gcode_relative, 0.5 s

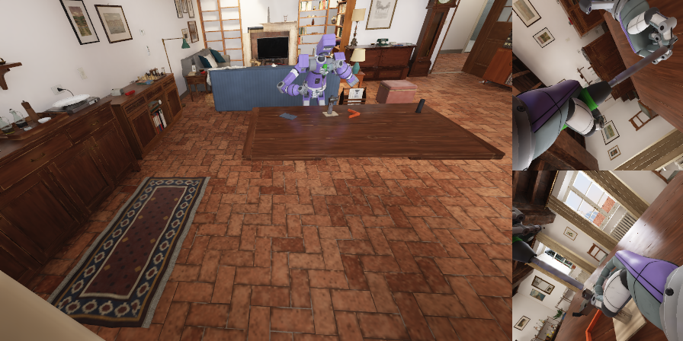R 589 -57 942, 27 96 0, 96 -27 -2, 0, tips 18 41 106, 19 54 107, 6 45 63, -10 43 56. L 641 -67 1121, 96 -25 -10, 26 96 8, 0, tips 14 -39 123, 18 -47 124, 6 -40 76, -10 -38 73. Base. Camera 2652 -482 1571, -80 -9 -59, -7 100 -5

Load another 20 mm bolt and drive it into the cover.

T1 G91 G1 X-6.3 Y13.4 Z6.4 A2.9 B-1.8 C0.8 S0.0
